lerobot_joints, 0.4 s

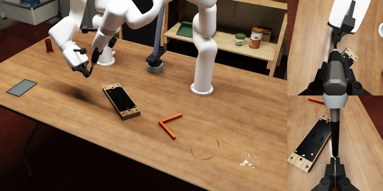R joints 2 -8 1 146 66 54 -124, 446 -173 171, 13 74 -66, 98 -17 0, 2. L joints 52 6 -16 101 29 62 -56, 462 -70 323, -6 -46 -88, -98 -14 14, 30. Camera 1548 773 1049, -71 -39 -58, -48 88 0
{"right_j1.pos": 1.8, "right_j2.pos": -8.5, "right_j3.pos": 0.8, "right_j4.pos": 145.8, "right_j5.pos": 66.1, "right_j6.pos": 53.8, "right_j7.pos": -124.5, "right_grip.pos": 2, "left_j1.pos": 51.7, "left_j2.pos": 5.9, "left_j3.pos": -16.3, "left_j4.pos": 100.9, "left_j5.pos": 29.5, "left_j6.pos": 62.5, "left_j7.pos": -55.7, "left_grip.pos": 34}

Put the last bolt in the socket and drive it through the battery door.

{"right_j1.pos": 1.8, "right_j2.pos": -8.5, "right_j3.pos": 0.8, "right_j4.pos": 145.8, "right_j5.pos": 66.1, "right_j6.pos": 53.8, "right_j7.pos": -124.5, "right_grip.pos": 0, "left_j1.pos": 52.0, "left_j2.pos": 5.6, "left_j3.pos": -16.4, "left_j4.pos": 101.7, "left_j5.pos": 29.6, "left_j6.pos": 61.6, "left_j7.pos": -46.1, "left_grip.pos": 0}
